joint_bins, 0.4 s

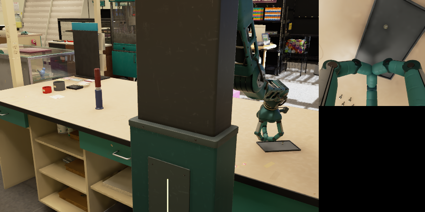R joints 5 20 57 32 -49 126, 538 2 25, 0 0 -100, -83 -56 0, 1, tips 0 -8 136, 8 4 136, -8 5 136. Torso joints 778. Base. Camera -713 -377 543, 77 57 -28, 60 -80 -1

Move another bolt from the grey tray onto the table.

128 123 138 146 90 75 1 128 128 128 128 128 128 128 128 128 128 128 128 128
